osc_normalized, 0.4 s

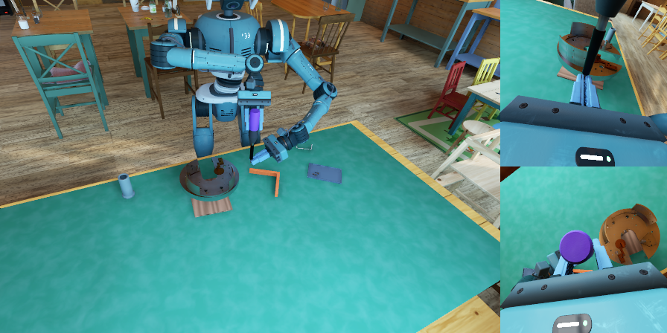R 532 30 305, 57 -5 -82, -9 -100 0, 35. L 526 41 146, 24 -90 -37, -97 -26 0, 3. Base. Camera 1368 -167 876, -73 17 -66, 18 98 6

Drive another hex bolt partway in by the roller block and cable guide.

[0.006, -0.001, 0.000, 0.000, 0.000, 0.000, 0.99, 0.000, 0.000, 0.000, 0.000, 0.000, 0.000, 0.99, 0.000, 0.000, 0.000]
